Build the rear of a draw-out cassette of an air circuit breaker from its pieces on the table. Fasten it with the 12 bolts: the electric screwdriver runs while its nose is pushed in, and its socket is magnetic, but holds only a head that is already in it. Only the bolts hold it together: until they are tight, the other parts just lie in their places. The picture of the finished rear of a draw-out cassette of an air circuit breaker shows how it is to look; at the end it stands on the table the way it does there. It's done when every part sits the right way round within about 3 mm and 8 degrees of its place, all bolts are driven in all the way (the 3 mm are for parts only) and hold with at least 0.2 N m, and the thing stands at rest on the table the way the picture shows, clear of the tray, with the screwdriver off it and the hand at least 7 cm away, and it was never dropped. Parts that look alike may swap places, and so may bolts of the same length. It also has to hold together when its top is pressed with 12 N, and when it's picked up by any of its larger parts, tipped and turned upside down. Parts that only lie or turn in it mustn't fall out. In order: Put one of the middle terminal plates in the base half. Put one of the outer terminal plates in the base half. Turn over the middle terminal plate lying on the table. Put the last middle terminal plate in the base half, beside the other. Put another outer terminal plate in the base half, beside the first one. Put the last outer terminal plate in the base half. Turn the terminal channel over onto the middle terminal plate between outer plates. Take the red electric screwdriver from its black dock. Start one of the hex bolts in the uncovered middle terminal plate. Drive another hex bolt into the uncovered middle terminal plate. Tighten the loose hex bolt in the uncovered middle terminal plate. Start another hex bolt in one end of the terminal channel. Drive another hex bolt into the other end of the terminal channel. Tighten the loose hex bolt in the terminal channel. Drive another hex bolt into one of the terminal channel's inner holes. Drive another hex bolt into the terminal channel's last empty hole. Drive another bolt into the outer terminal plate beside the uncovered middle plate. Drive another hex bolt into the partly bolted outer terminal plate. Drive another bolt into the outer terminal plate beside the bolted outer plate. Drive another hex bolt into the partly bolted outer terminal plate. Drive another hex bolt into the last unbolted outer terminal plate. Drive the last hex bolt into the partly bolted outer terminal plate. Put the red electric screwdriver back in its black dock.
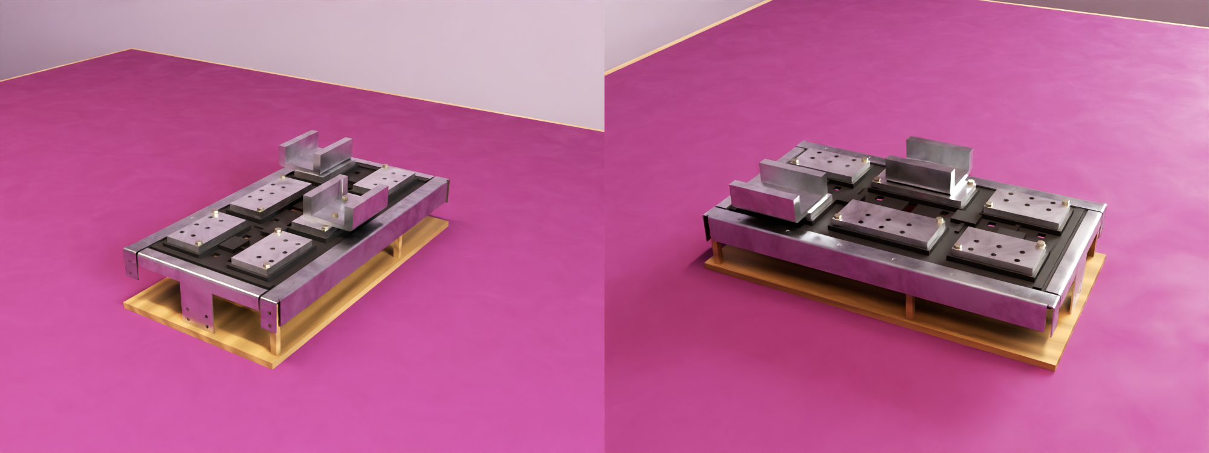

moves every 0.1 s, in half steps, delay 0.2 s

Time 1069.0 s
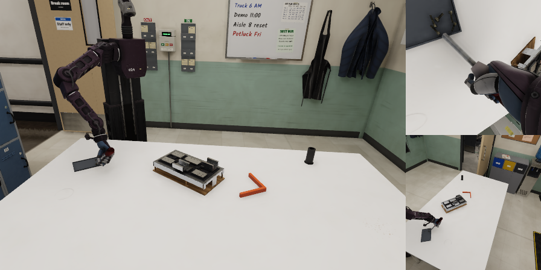C524 R384659498490558419568563537000t530553586i516529560m505528560r493524557l482524556e337566544

R487488499476522512500
R490492500482518510500
R497500503491510506500
R497502505
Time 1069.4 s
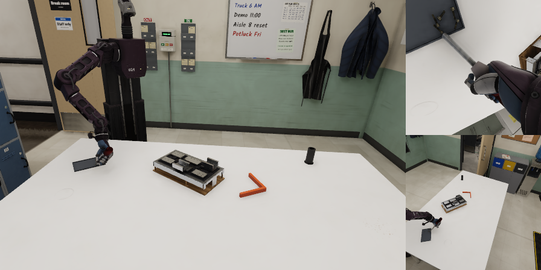C524 R381657497476546414568571519000t530553586i516529560m505528560r493524557l482524556e335569546

R497502507
R496498507r499511488
R496498507m499510490
R496496507
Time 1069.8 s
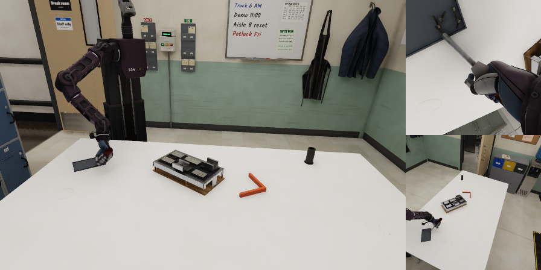C524 R380658498473543414567573515000t530553586i516529560m505528560r493524557l482524556e336571546

R496496507
R494496508
R494498508i501510486
R495498505l499511481
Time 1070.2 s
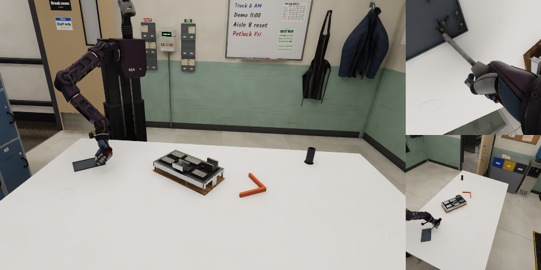C524 R379657499473543414567573516000t530553586i516529560m504527560r493524557l482524556e335570546

hold
Rr498511489
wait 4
R502492501
R502486501
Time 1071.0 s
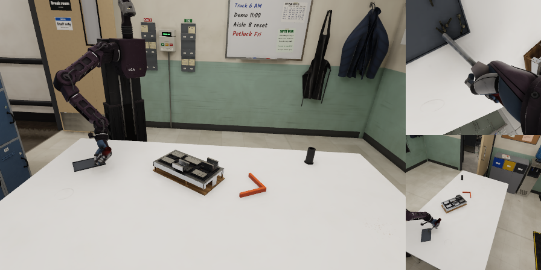C524 R378658499473543414567573515000t530553586i516529560m504527560r492524557l482524556e334570546

R502480500
R501476498
R499476494
R499476494m500510490
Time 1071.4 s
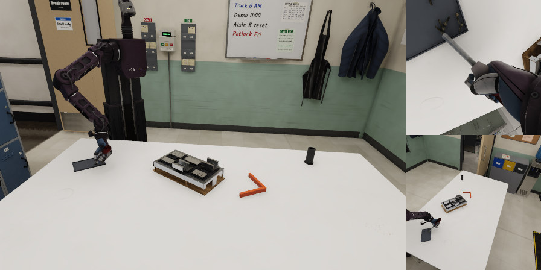C524 R378655499473543414567573516000t530553586i516529560m504527560r492524557l482524556e333569546

R500484498
hold
Rr499511489l498510481
hold
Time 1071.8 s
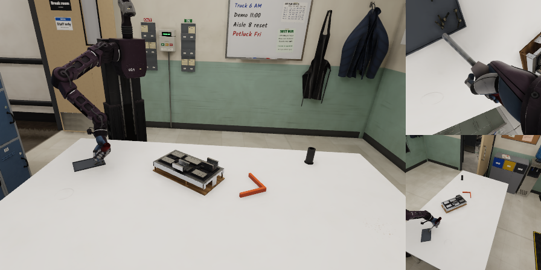C524 R378652498473543414567573516000t530553586i516529560m505527560r493524557l482524556e332567546

hold
Rl499511481
hold
hold
hold
hold
Rl500511480
hold
R500496502
hold
Ri502509486
hold
hold
hold
hold
hold
hold
hold
hold
hold
Rl499511481
Ri501509486
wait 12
Rl498510481
hold
hold
hold
Rl500511481
Rl499511481
R503500503l499511481
R505506503502500501500
R507510503503502505500
R507512503505502505500i501510486
R507514503506500507500
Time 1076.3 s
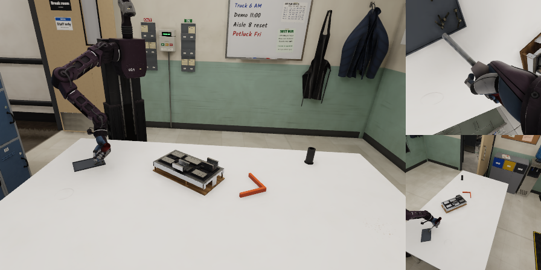C524 R378652497473543414566573516000t530553586i517529560m505527560r493524557l482524556e332567546

R507522503508500508500
R509528504509500512500
R509530504509500512500l500511480
R509530502511500514500
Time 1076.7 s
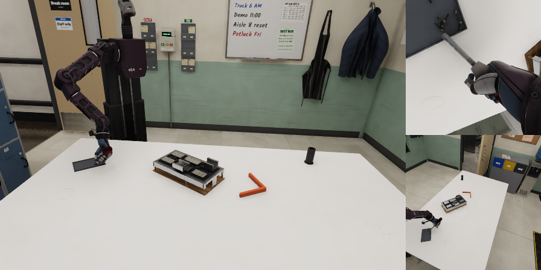C524 R379656498470545416562576518000t530553586i516529560m505527560r493524557l482524556e337569545

R506526501514500515500
R506524501514500517500
R504524501515500521500
R500520502517502521500
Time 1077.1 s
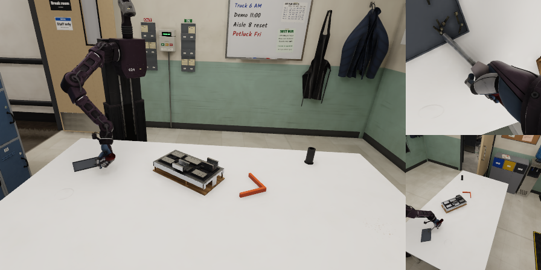C524 R380663497465548419554580524000t530553586i516529560m505527560r493524557l482524556e345572544

R491514498513512513500
R482508492508520508500
R475506491505524505500
R476504493503522503500
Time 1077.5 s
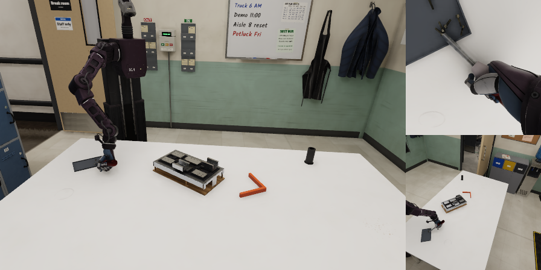C524 R380668497456551426544584531000t530553586i516529560m505527560r493524557l482524556e354575544

hold
Rl499511481
R500498502
hold
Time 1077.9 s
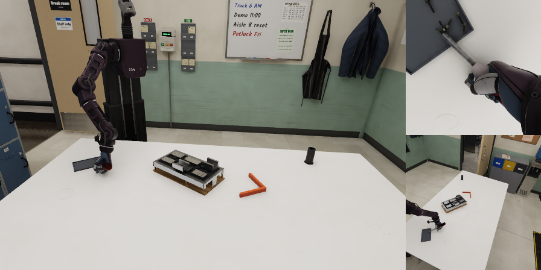C524 R375669496445551434545585528000t530553586i516529560m505527560r493524557l482524556e357577544

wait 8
Rl498510481
hold
hold
hold
hold
Rl500511481
hold
hold
hold
hold
R501500504500498500500
R503502503500496500500m499511490
R506502507500494500500
R508500506500494500500
R497500503500500500500
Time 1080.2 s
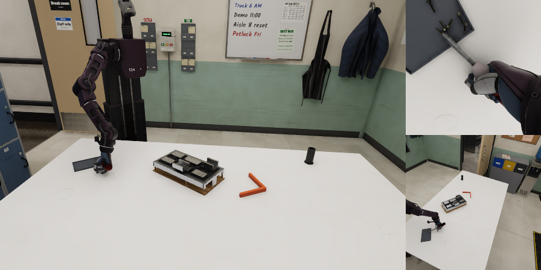C524 R375669496446551433544585529000t530553586i516529560m504527560r493524557l482524556e357577544

R483498498498510499500
R474498496498518499500
R474498496498520499500
R477500497500518498500
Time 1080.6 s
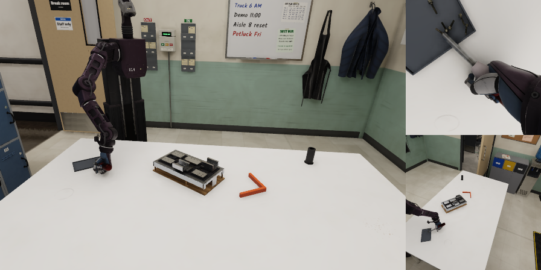C524 R374669496444551435545585528000t530553586i516529560m504527560r493524557l482524556e357577544

R477500497500518498500
R475498498498518499500
R475498498498518499500
R484498500
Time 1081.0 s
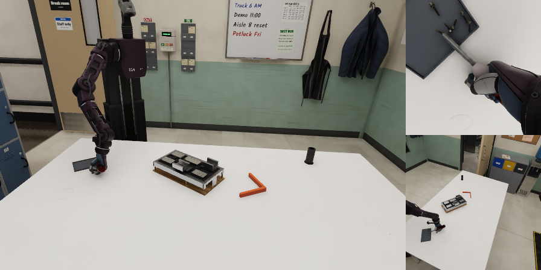C524 R368670495436552444548585523000t530553586i516529560m504527560r493524557l482524556e356578545

R494498499498504500500
Rm500511490
hold
hold
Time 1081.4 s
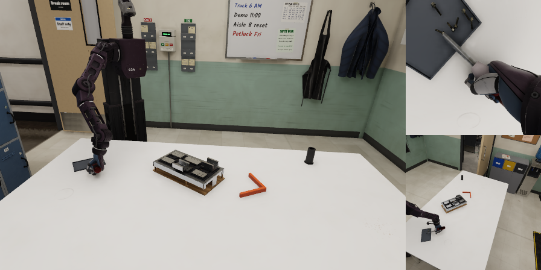C524 R365670495432551448549585519000t530553586i516529560m504527560r493524557l482524556e356578545

hold
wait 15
R502496501498500499500e501494496
R503494503497500497500
R507492503
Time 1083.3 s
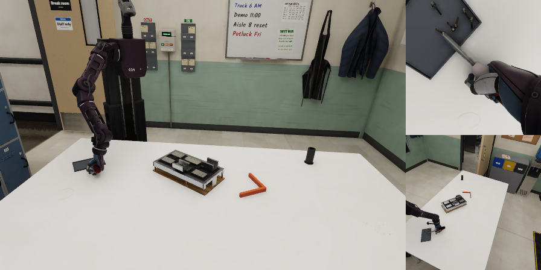C524 R365670495432551448549585519000t530553586i516529560m505527560r493524557l482524556e356578545

R507492503496500499500
R515494503496490499500
R522496505498478499500
R525498510500470498500
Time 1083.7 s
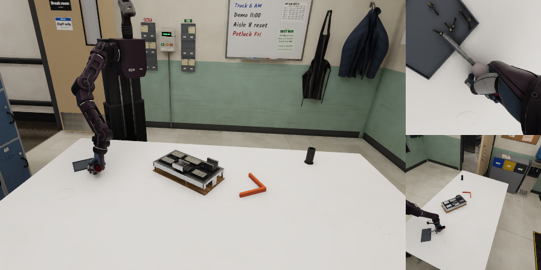C524 R367669495433551446550585518000t530553586i516529560m505528560r493524557l482524556e356577544

R526500514500470498500
R517500512500480500500
hold
R501500504500498498500
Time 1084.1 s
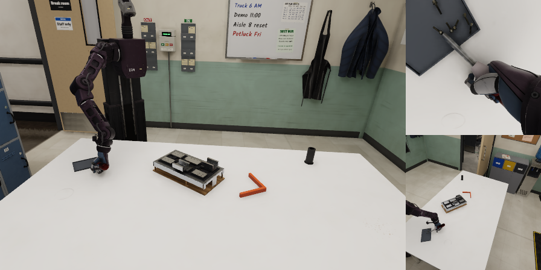C524 R372669496444551434546585527000t530553586i516529560m505528560r493524557l482524556e354576544

R499502504m500510489
R497502505
R495500505
R491498506
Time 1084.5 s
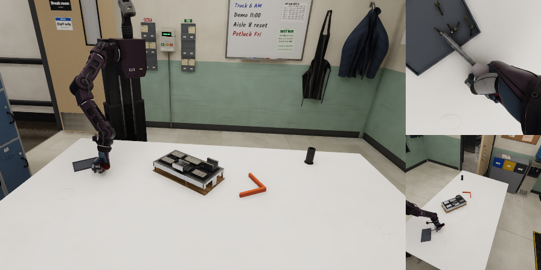C524 R372669497446551434545585528000t530553586i516529560m505527560r493524557l482524556e354576544

R489498507498502499500
R489500507
R489500507498502499500m500511490
R489500507498502499500
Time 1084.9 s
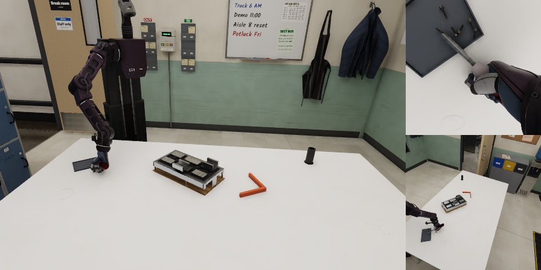C524 R370669498445551434545585528000t530553586i516529560m505527560r493524557l482524556e353575544

R489500505498502499500
R489500505498502499500
R491498504498502499500
R495498503
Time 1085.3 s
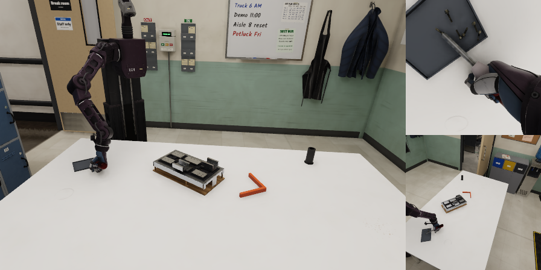C524 R368669499444551435546585528000t530553586i516529560m505527560r493524557l482524556e351575544

hold
hold
hold
Rm499511490
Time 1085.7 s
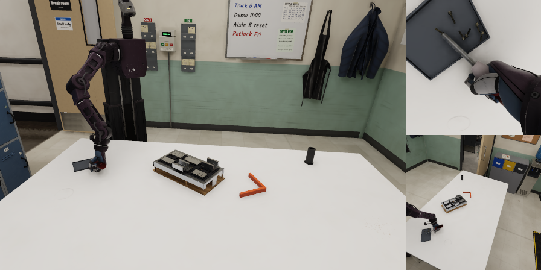C524 R367669499443551435546585527000t530553586i516529560m504527560r492524557l482524556e350575544

Rr498511489
hold
hold
Rl499510481
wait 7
Rr499511489
hold
Ri502510487
hold
Rm500511490
hold
Rl499511480
R505500505500494500500
R508500506500490500500
R499500506500496500500
R488498503498504500500
R482498502498510499500
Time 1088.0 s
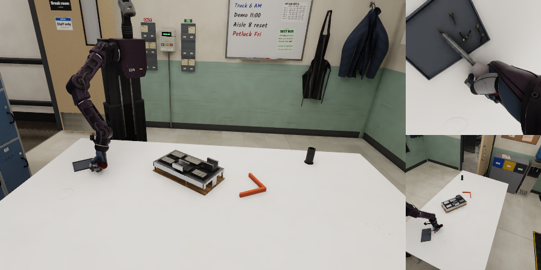C524 R368669500446552434544585530000t530553586i517529560m505527560r493524557l482524556e350575544

R482498502498510499500l500511480
R482498502498510499500
R480498501498510499500
R480498503500510498500
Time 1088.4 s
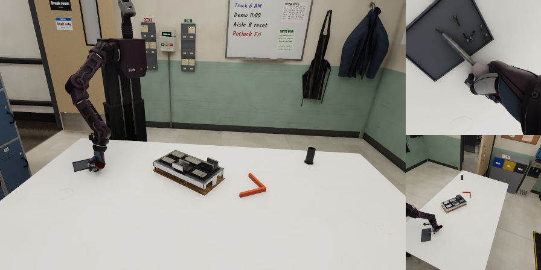C524 R365669500442551437545585527000t530553586i517529560m505528560r493524557l482524556e349574544

R484500504500510498500
R492498502i501509486
hold
hold
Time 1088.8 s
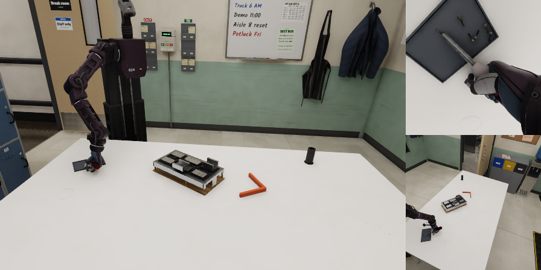C524 R361669500438552441548585524000t530553586i517529560m505528560r493524557l482524556e347574544

R500498502
Rl499511480
R500498502498500500500
hold
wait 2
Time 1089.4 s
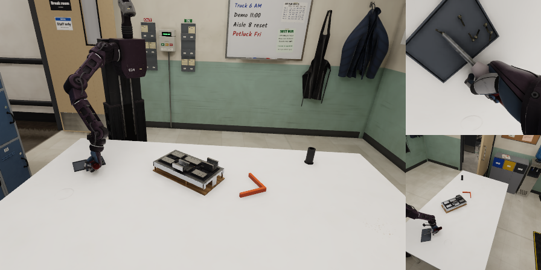C524 R361669500437551441547585524000t530553586i517529560m505528560r493524557l482524556e347574544

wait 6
Ri500509486
hold
hold
Rl498510481
hold
hold
hold
Ri501509486
R503498503500496498500
R510498506500490498500l500511481
R515498511500482498500
R517498512498480499500e499492496
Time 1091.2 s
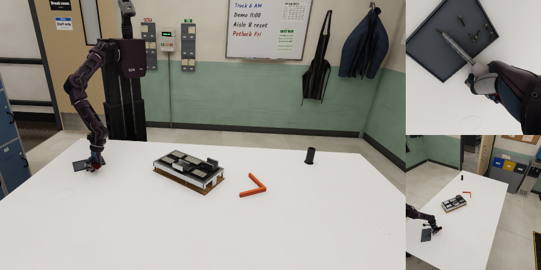C524 R361669500439551440547585525000t530553586i516529560m505528560r493524557l482523556e347574544

R512498509498482500500
R501500506500492500500
R488500503500502498500
R482500502500508498500r499512489
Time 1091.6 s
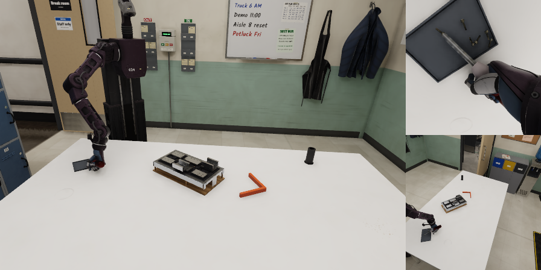C524 R364669502446551433543585530000t530553586i516529560m505528560r493524557l482524556e347573544

R486498501
R494498501498504499500
Rm499510489
hold
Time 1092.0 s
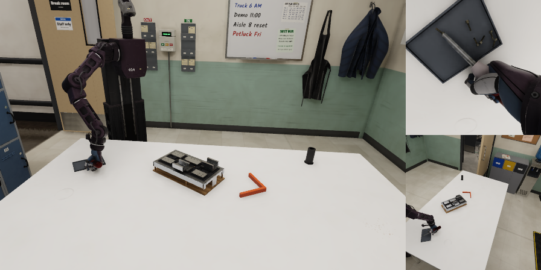C524 R361670502444552435544585529000t530553586i516529560m505528560r493524557l482524556e346573544

hold
hold
hold
Ri502509486
hold
hold
Rm500511490
hold
hold
Rr499511488
Ri501509486
hold
hold
hold
Rr498511489
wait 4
R503498505498494499500
R506498509498488499500
R502498508
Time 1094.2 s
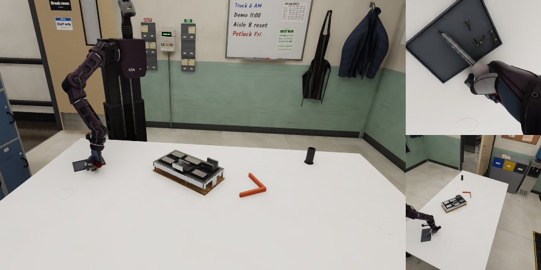C524 R361669502444551435545585528000t530553586i517529560m505527560r492524557l482524556e345573544

R494498501500500498500
R490500500500504498500
R490498500498504500500
R494498501
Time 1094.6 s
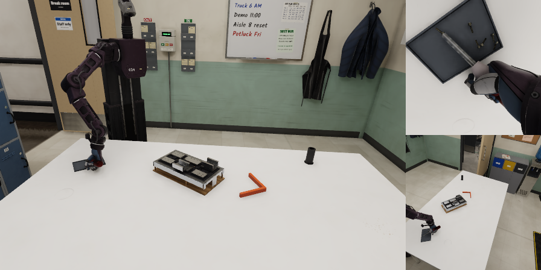C524 R361669503446552433544585530000t530553586i517529560m505527560r492524557l482524556e344572544

R498498500498502499500
hold
R500498502
hold
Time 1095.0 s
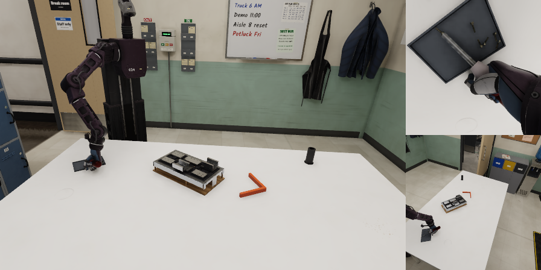C524 R360669503445551434544585529000t530553586i517529560m505527560r492524557l482524556e344572544

hold
hold
Ri500510486
Rr499512489
hold
hold
hold
hold
Ri501509486
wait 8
Ri502509486
hold
R502496501
R504494501
R507492503
R508494508
R509496512i501509486
R509496512
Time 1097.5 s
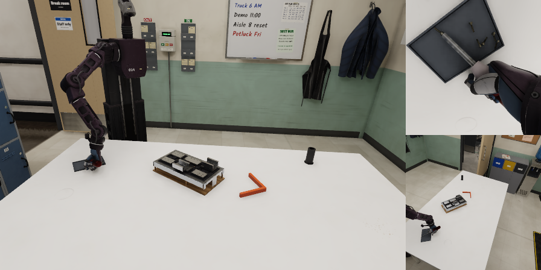C524 R361669503445551434544585529000t530553586i517529560m505527560r493524557l482524556e344572544

R502496510500500498500
R496496509497500495500
R492498508
R493498504
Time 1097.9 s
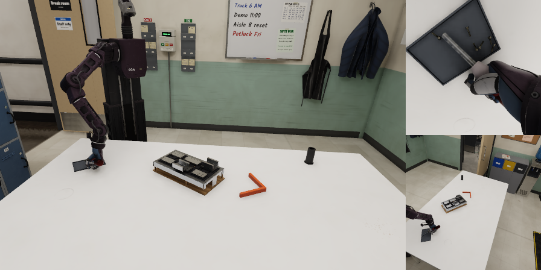C524 R362669504445551433544585528000t530553586i517529560m505527560r493524557l482524556e343572544

R496500499502500501500
R495502497r498511488
R497500495502500501500
R495500497
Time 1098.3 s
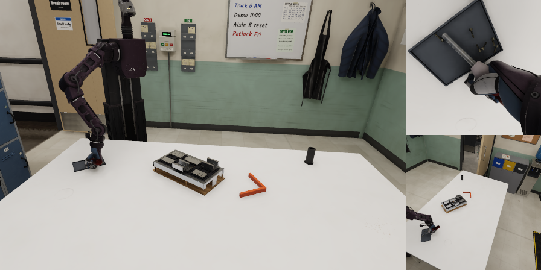C524 R360669505446551433545585528000t530553586i517529560m505527560r493524557l482524556e342572544

R500498498
R504498501500500500500
R508496498
R509494494
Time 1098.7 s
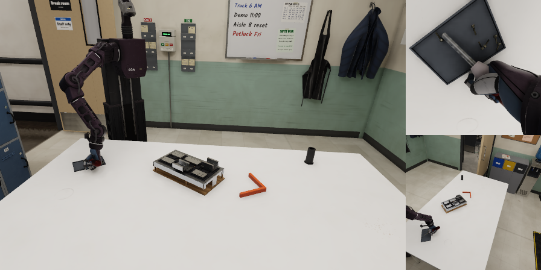C524 R359669504445551434545585529000t530553586i517529560m505527560r492524557l482524556e343572544

R497494488500508500500
R482496486500518500500
R469496483500526500500
R467496483500528498500i500510486
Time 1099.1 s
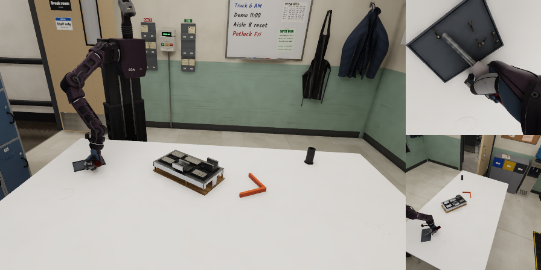C524 R360669502444551435545585528000t530553586i517529560m505527560r492524557l482524556e344572544

R477496489500520498500
Rr499512489
R499496502
hold
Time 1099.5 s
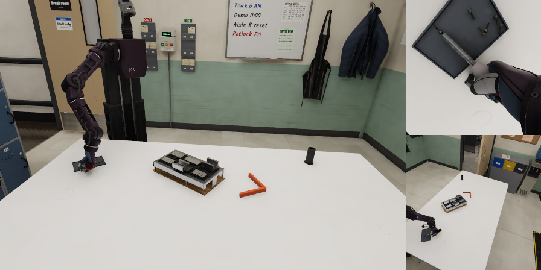C524 R354669499434551445549585520000t530553586i516529560m505527560r492524557l482524556e344573544

hold
Ri501509486
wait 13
Ri502509486l499510481
hold
hold
hold
hold
R501498504503500495500i501509486
R499500506504498491500
